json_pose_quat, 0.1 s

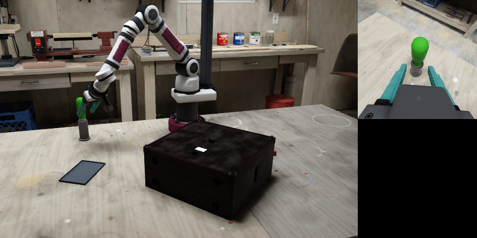R 32 -440 134, -61 -35 -71, -51 86 0, 48. Camera 1333 -389 553, -91 24 -34, 26 97 0
{"arm": {"position": [0.032, -0.440, 0.134], "rotation": [0.368, 0.243, -0.892, 0.098], "gripper": 0.048}}

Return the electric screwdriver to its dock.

{"arm": {"position": [0.038, -0.437, 0.137], "rotation": [0.367, 0.242, -0.893, 0.097]}}
